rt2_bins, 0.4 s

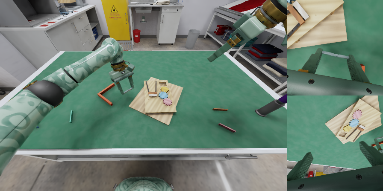R 567 -292 303, 32 27 -91, -64 77 0, 110. L 579 92 90, -21 -20 -96, -65 76 -1, 59. Base. Head 0 50. Camera 202 0 478, 65 0 -76, 0 -100 0

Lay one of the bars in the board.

0 128 128 128 128 128 128 0 135 91 127 186 60 73 141 128 128 128 128 128
